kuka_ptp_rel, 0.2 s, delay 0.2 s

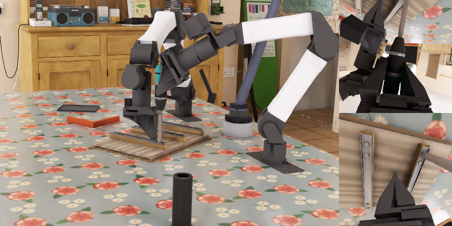R joints 47 31 86 54 88 83, 322 52 32, 8 14 -99, 59 79 16, 0. L joints 31 -30 130 21 85 -3, 332 123 185, 69 -51 -52, 60 80 0, 34. Camera 938 1542 473, -40 -89 -22, -92 40 2

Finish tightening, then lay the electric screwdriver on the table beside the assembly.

L: PTP_REL {A1 0.03, A2 -0.01, A3 -0.10, A4 0.08, A5 0.02, A6 0.00}
L: GRIP(24.1)
